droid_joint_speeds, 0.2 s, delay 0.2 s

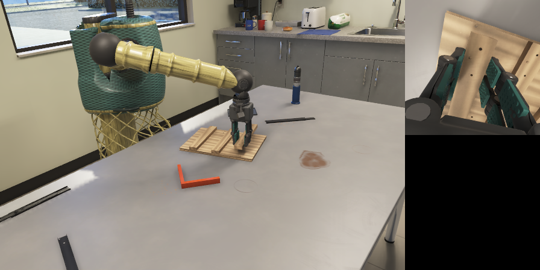R joints 130 67 34 95 104 71 120, 705 -580 818, 0 0 -100, -98 20 0, 32. Torso joints 527. Base. Camera 830 -1718 1374, -22 88 -42, 98 21 -6

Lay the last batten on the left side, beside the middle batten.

[0.00, 0.00, 0.00, 0.00, 0.00, 0.00, 0.00, 1.00, 0.000, 0.000, 0.000, 0.00]
